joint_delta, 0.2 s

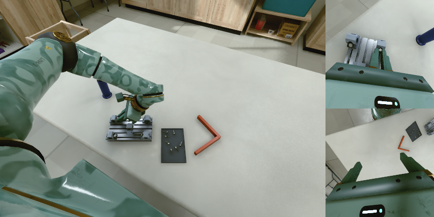R joints 134 45 -91 113 -101 128 -154, 369 -183 467, 1 0 -100, 0 100 0, 110. L joints 83 42 -119 91 -147 117 139, 375 385 44, -34 60 -73, 87 50 1, 8. Torso joints 335. Base. Camera 132 38 604, 53 31 -79, 50 -87 0

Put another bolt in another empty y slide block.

L496498501498499498502492
